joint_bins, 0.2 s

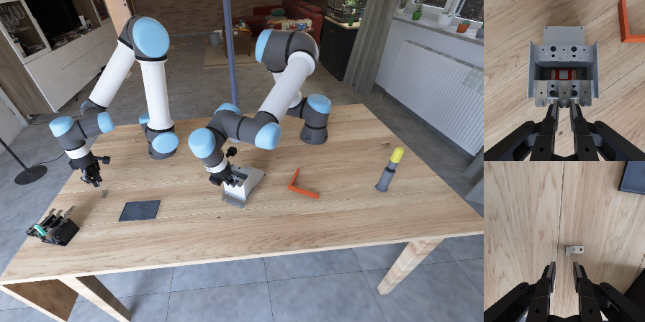R joints -61 -9 142 133 90 24, 333 -641 77, 1 -1 -100, 100 9 1, 28. L joints 36 35 74 87 89 2, 474 -56 128, -31 22 -93, 57 82 0, 17. Camera 1102 -23 760, -76 2 -65, 8 100 -6

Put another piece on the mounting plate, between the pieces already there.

128 128 128 128 128 128 82 128 129 128 127 127 127 1
